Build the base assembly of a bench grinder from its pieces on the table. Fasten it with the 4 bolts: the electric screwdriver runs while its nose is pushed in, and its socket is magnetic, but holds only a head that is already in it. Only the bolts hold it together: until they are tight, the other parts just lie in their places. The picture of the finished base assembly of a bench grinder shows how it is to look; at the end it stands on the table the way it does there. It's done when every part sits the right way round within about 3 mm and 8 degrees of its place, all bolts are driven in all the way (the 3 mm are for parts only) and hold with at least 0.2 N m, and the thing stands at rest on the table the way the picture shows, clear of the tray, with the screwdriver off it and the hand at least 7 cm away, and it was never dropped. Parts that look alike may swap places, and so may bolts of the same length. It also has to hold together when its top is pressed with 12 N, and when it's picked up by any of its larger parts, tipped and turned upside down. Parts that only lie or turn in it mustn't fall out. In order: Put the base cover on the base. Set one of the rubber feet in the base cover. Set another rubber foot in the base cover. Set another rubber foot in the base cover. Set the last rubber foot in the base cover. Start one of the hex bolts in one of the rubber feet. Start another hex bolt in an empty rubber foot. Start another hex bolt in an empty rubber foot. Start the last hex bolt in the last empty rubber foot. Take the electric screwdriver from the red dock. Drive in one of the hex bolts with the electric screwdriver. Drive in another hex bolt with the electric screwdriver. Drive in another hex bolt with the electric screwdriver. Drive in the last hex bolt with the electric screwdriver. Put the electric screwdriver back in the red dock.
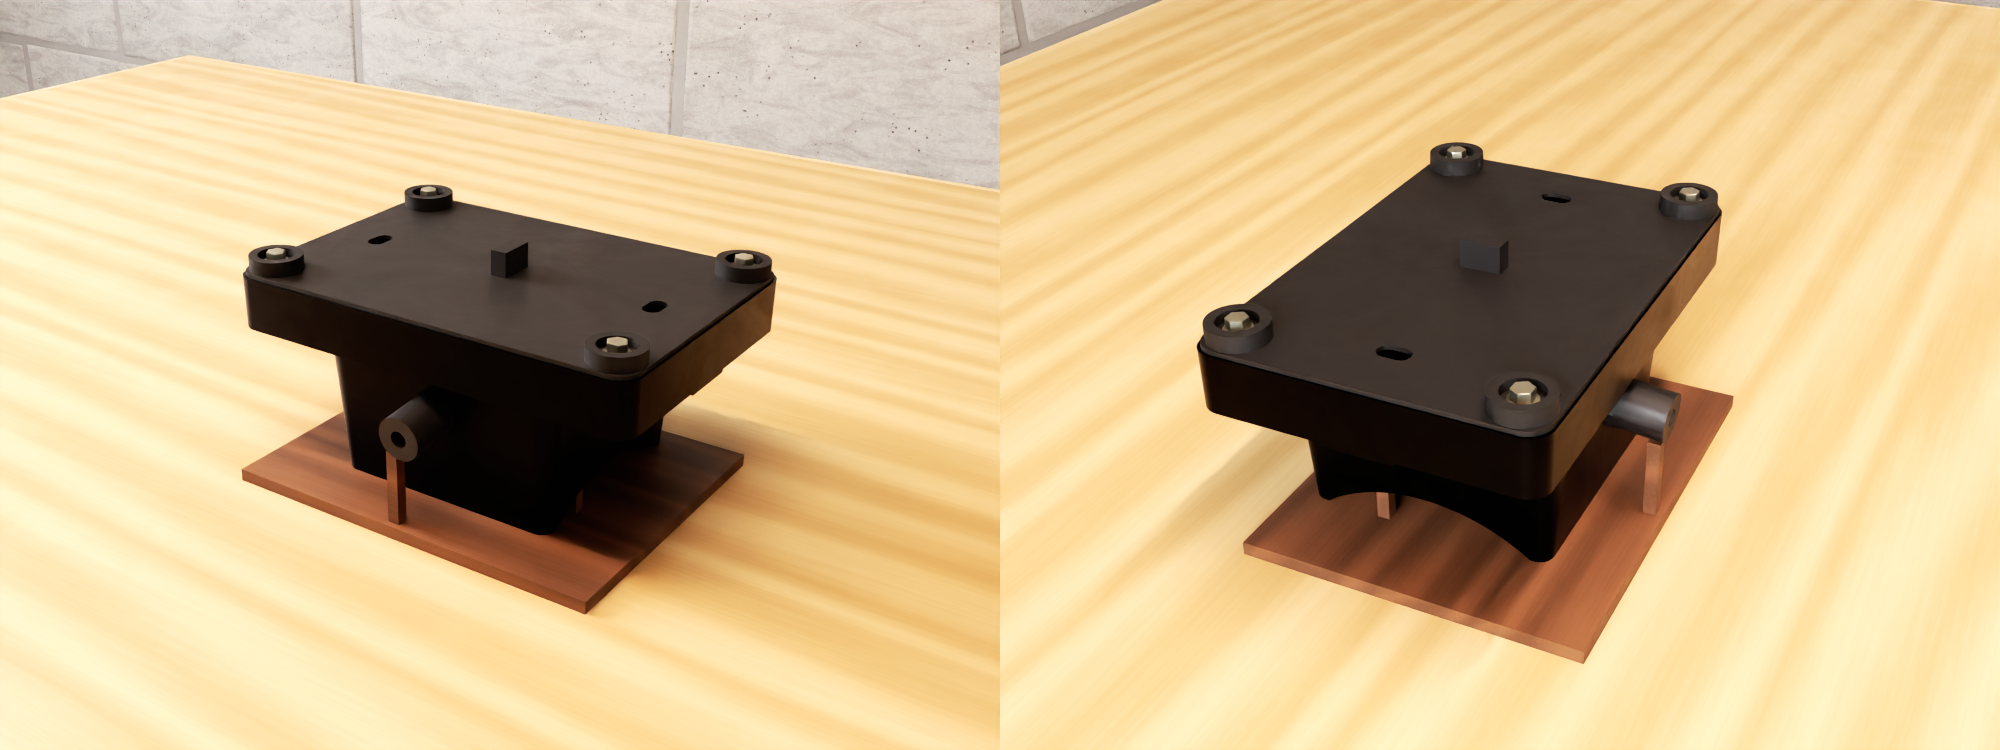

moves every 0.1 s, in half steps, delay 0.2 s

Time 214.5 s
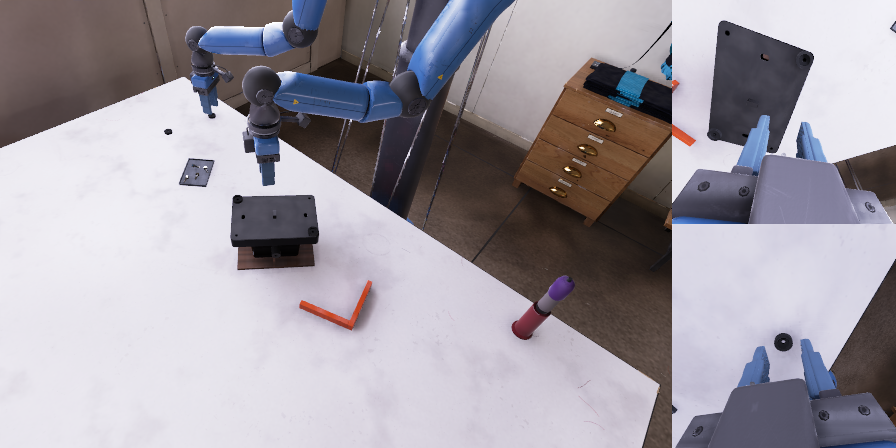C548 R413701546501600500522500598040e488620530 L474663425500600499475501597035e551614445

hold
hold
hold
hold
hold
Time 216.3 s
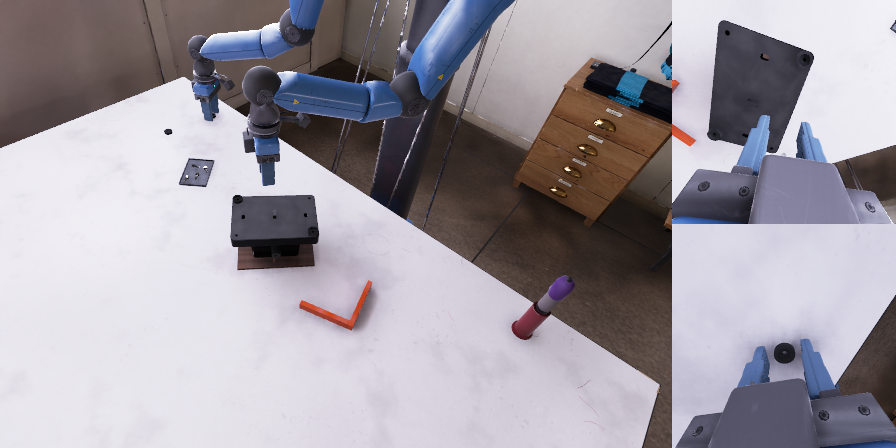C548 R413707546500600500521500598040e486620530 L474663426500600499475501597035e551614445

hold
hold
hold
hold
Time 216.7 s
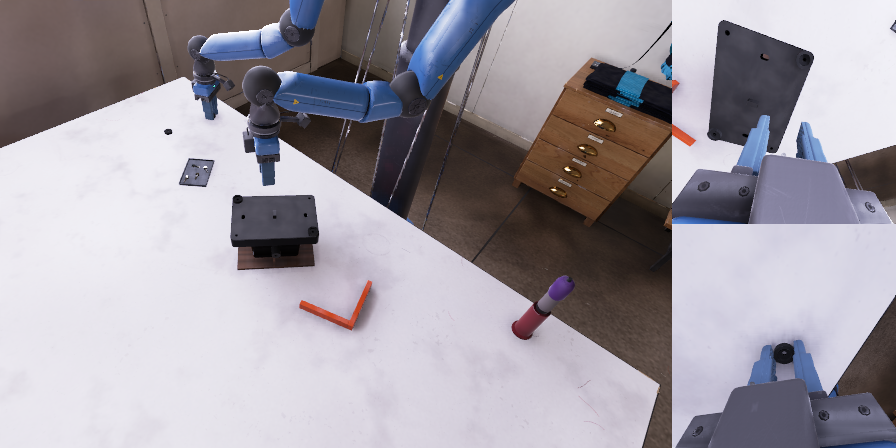C548 R413708546500600500521500598024e485620530 L474663426500600499475501597035e551614445

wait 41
R500496500 L503500499
R500486500 L514506489500496500500
R499474497500498500500 L526510477500492500500
R489458480500490500500 L539514467500490500500
R479450458500480500500 L548516460500488500500
R469462431500468500500 L562518454500484500500
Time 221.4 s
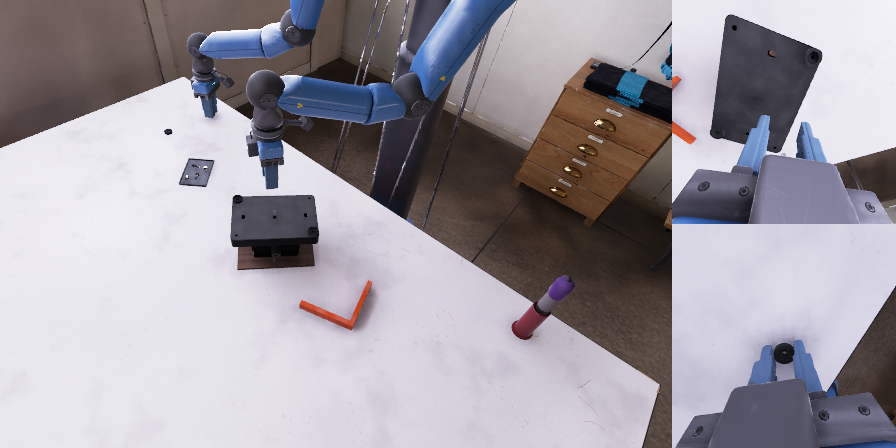C548 R412703545500600500520500598024e487620530 L478665422500600499471501596035e555616445

R461478410500460500500 L573518449500480500500
R465486403500458500500 L580518455500480500500
R469484403498458499500 L583518461500480500500
R476484402498458499500 L587516467498478499500
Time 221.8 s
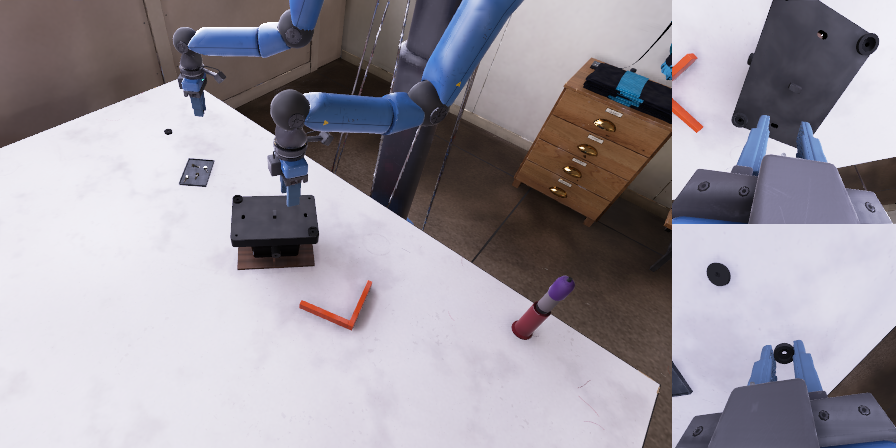C548 R405696529500600501494499600024e482619526 L493669412500600500459500591035e567619445

R481482401500458500500 L589514472498478499500
R487482402500460500500 L582512480500480500500
R494482401498460499500 L568510485500484500500
R498484398497460501500 L553508489499488497500
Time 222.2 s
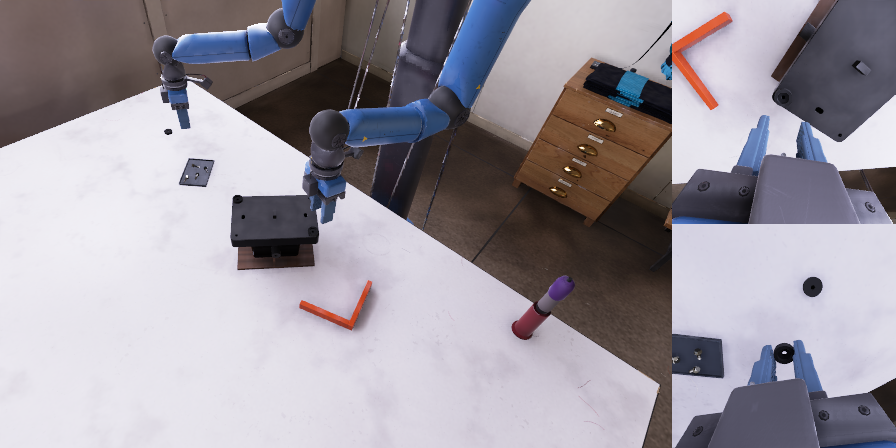C548 R400693507500600501462499593024e476617520 L512672405500600500444500583035e580622449

R502486398497460501500 L540506494499490497500
R508484398498462499500 L522502499
R515484399500462500500 L506500501500498500500
R519484399500462500500
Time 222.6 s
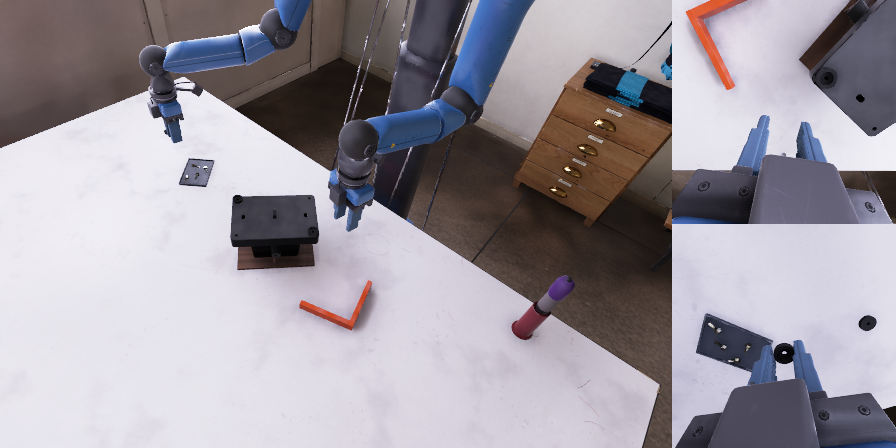C548 R400689485500600500436500577024e473615512 L523674403500600499437501578035e585622453

R526484402498464499500 L500500500
R531482402498464499500
R537484403500464500500
R541482404500464500500
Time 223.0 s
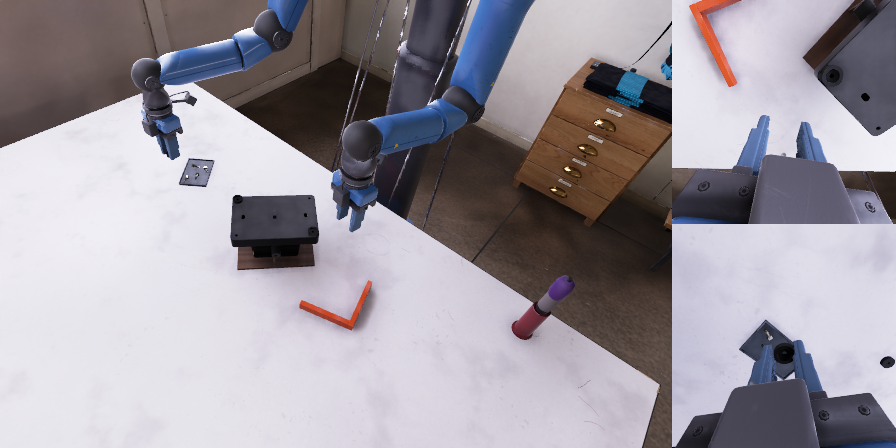C548 R405686462500600500417500556024e472612503 L523674403500600499437501577035e585622453

R546482407498464499500
R549484410498464499500
R551484415500464500500
R557480418500466500500
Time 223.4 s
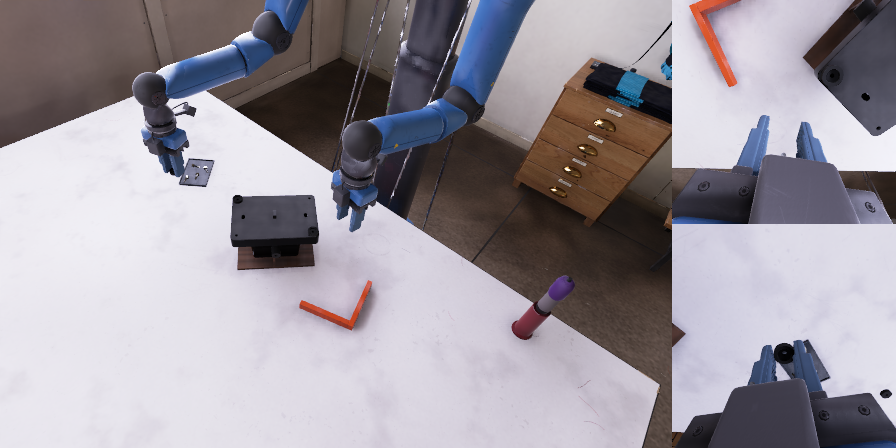C548 R415682441500600500405500530024e473610494 L523674403500600499437501578035e585622453

R562480420498466499500
R566480422498466499500
R568482426500466500500
R571482429500468500500
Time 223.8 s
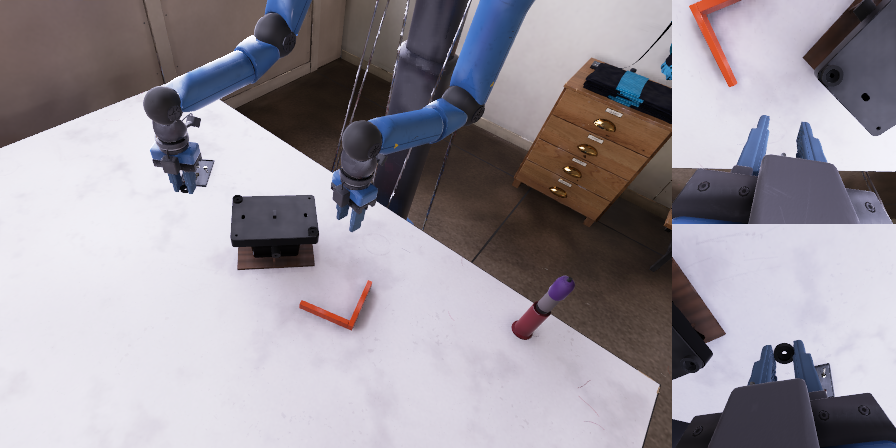C548 R427678423500600500400500504024e476607485 L523674403500600499437501578035e585622453

R572482433501470498500
R571482440501470498500
R568482445498470499500
R569484450498472499500
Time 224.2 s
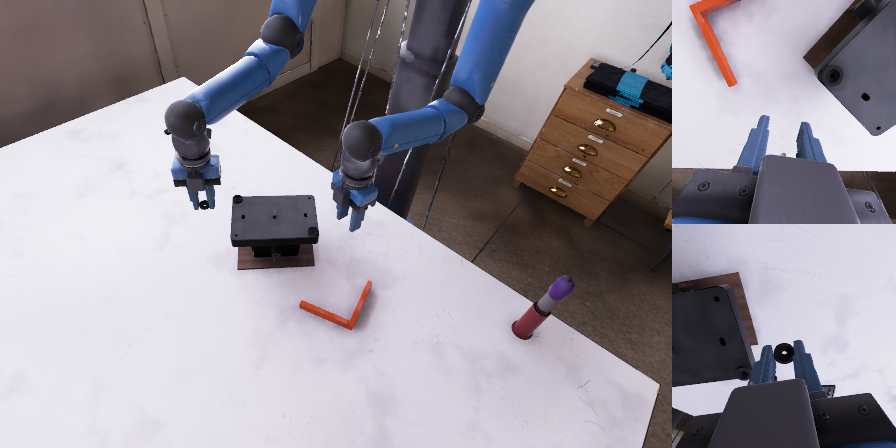C548 R443674408500600501402500479024e481603476 L523674403500600499437501578035e585622453

R567486453500474500500
R546500470500482500500
R522512486498492499500
R506512496
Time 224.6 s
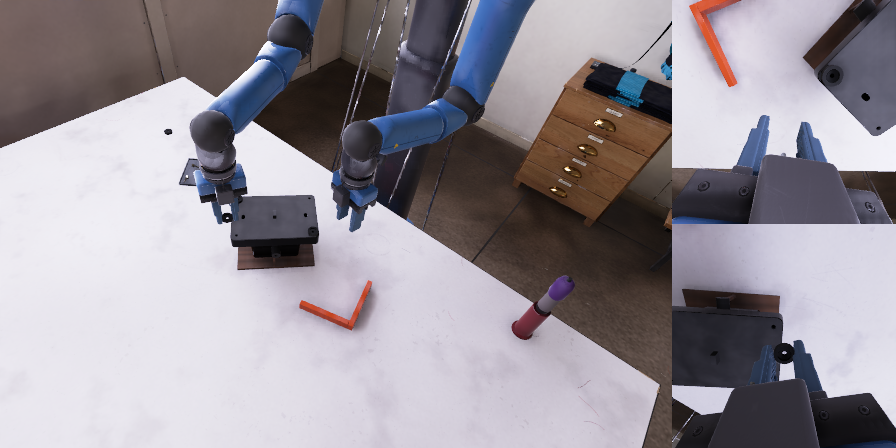C548 R458671397500600500409500459024e486601471 L523674403500600499437501578035e585622453

hold
R499500502500500500500
hold
hold
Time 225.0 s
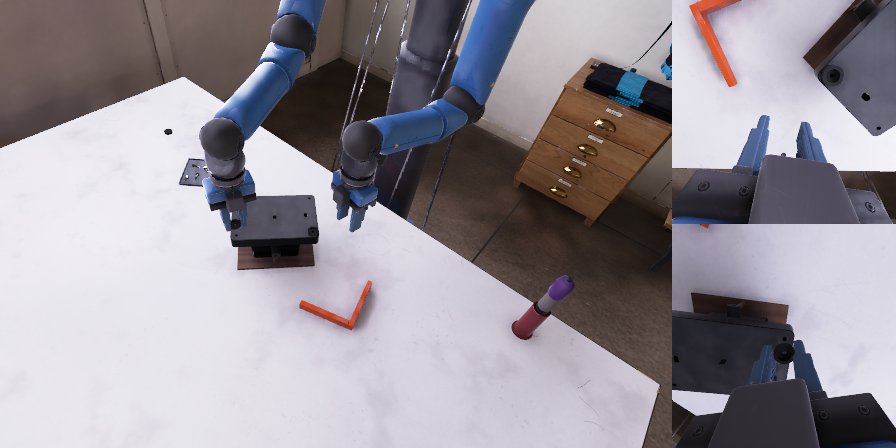C548 R459673396500600500409500458024e486601470 L523674403500600499437501578035e585622453

hold
hold
hold
hold
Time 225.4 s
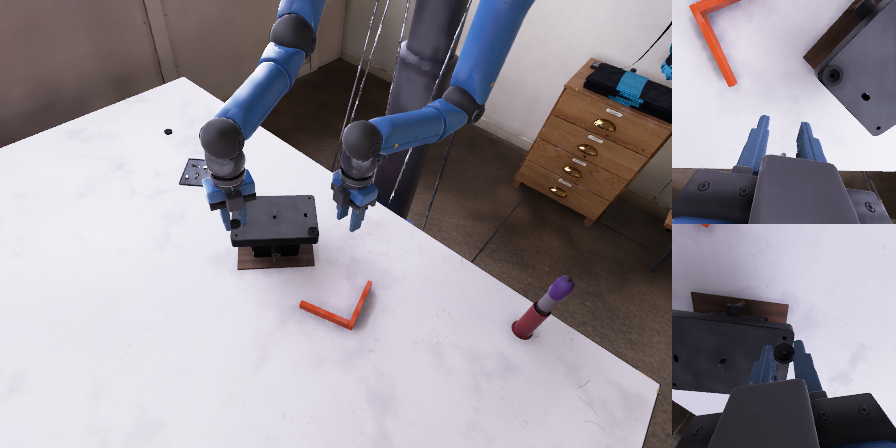C548 R459673396500600500409500458024e486601470 L523674403500600500437501578035e585622453

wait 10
R500500500
R500510500
R499522502
R498532504
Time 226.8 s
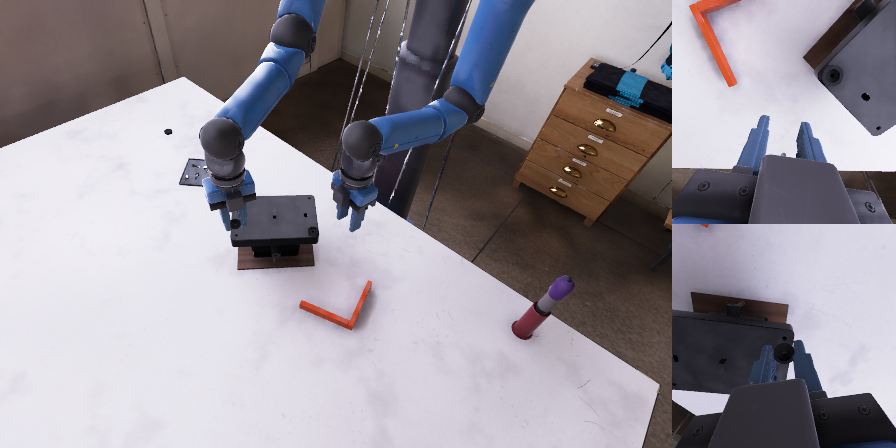C548 R459673396500600500409500458024e486601470 L523674403500600500437501578035e585622453

R497536501
R497530501
R499518502
R500508500
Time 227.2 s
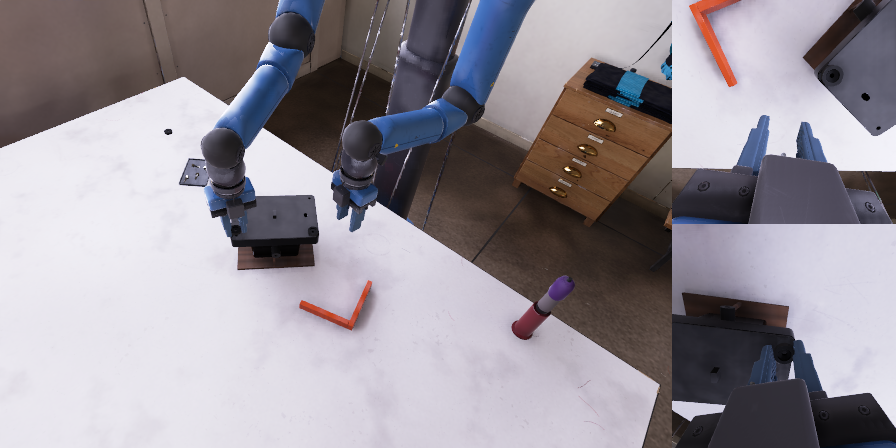C548 R459681397500600500409500458024e485599468 L523674403500600499437501578035e585622453

R500502500
hold
hold
hold
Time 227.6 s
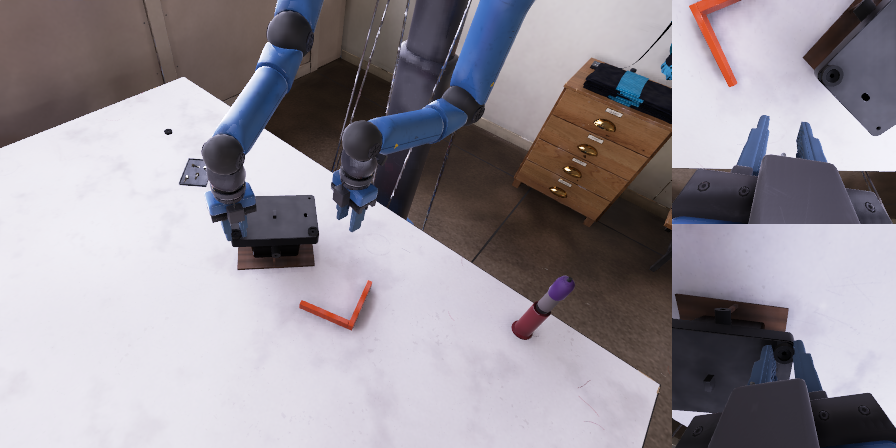C548 R459683397500600500409500458024e485598468 L523674403500600500437501578035e585622453

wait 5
R502500501500500500514
R500500500500500500511
hold
hold
hold
hold
R502494501
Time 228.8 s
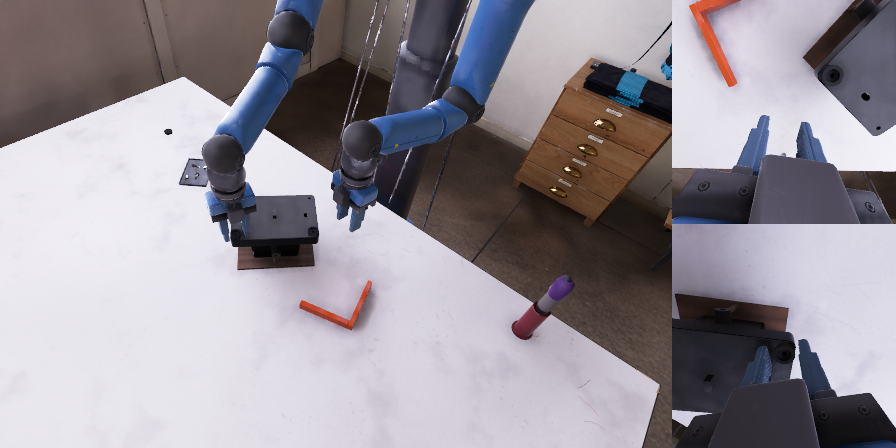C548 R459683397500600500409500458035e485598468 L523674403500600500437501578035e585622453

R502482501
R488472508501500503505
R465464519502500505500
R440468532502500505500
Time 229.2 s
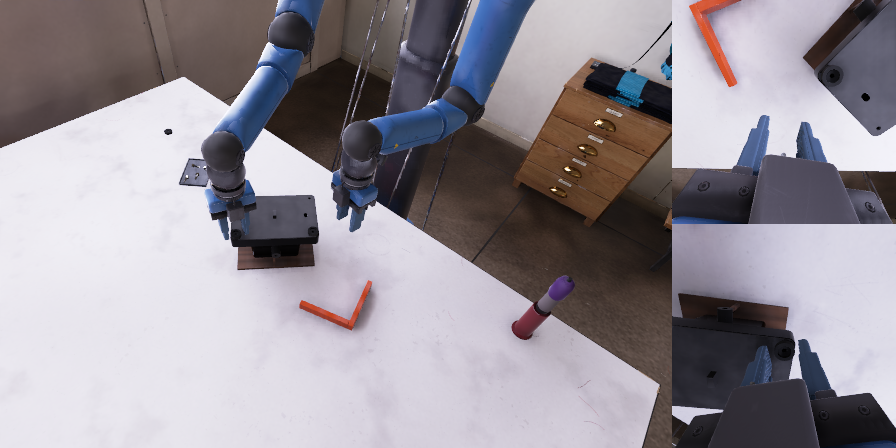C548 R458679397499600500409499458035e485600470 L523674403500600500437501578035e585622453

R420482545503500508500
R411494557504500511500
R411498561505500513500
R414500564506502511500
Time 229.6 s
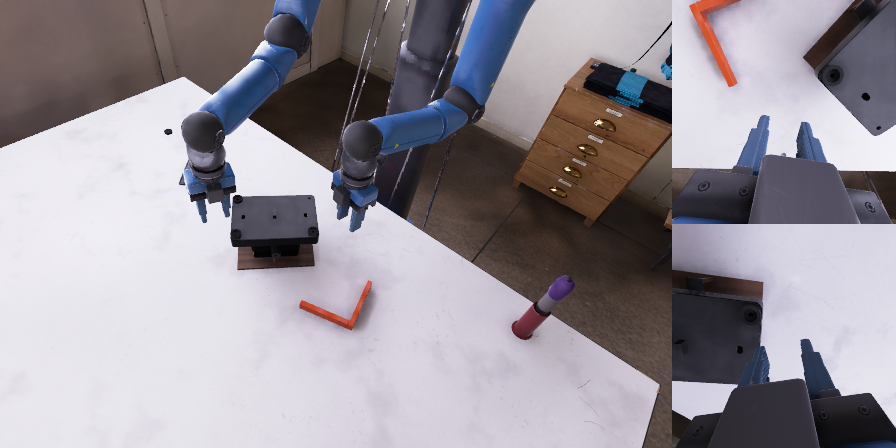C548 R442675407493600502410495458040e481603476 L523674403500600500437501578035e585622453

R418500566506502511500
R421502570508502512500
R422506572508500510500
R424510576508500510500
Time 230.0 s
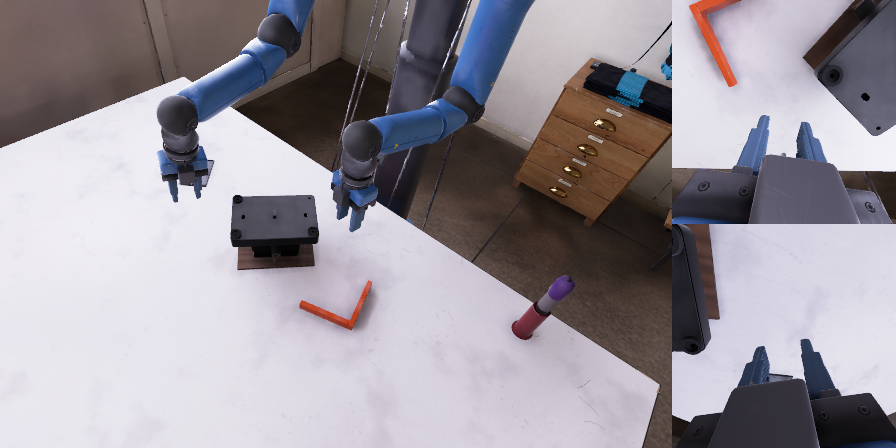C548 R423675421485599507410489458040e477606483 L523674403500600500437501578035e585622453

R430514578508500510500
R434516580509500509500
R438516584512500508500
R443516588512500508500
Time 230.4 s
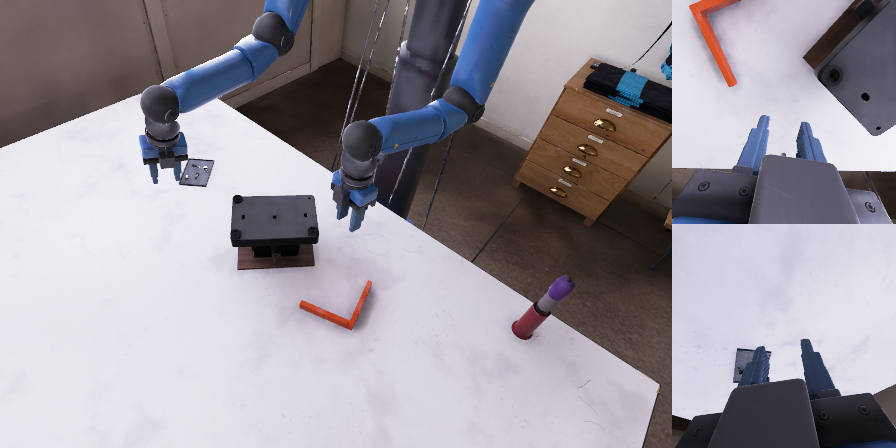C548 R407678438478597513411486457040e473608489 L523674403500600500437501578035e585622453

R444516591512498508500
R447516593512498508500
R453516595513498506500
R459516600515498507500
